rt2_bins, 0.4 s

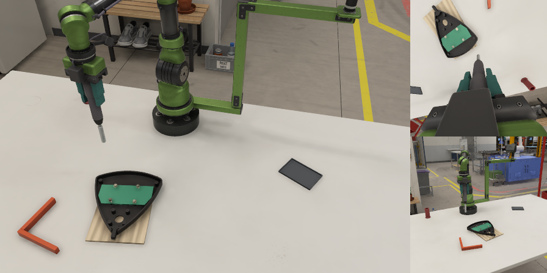R 286 -131 285, 0 0 -100, -16 -99 0, 35. Camera 1006 356 878, -72 -18 -67, -24 97 0

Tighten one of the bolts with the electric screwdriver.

0 178 164 104 128 127 167 255
